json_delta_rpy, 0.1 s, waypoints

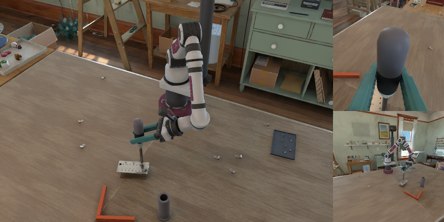R 398 27 953, 30 -85 -43, -94 -33 0, 34. Camera 989 457 1718, -66 -34 -67, -45 89 -1

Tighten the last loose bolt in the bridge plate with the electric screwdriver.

{"arm": {"position": {"x": 6.0, "y": -0.4, "z": 1.2}, "rotation": {"roll": 0.2, "pitch": 1.8, "yaw": 0.0}, "grip": 0.00}}
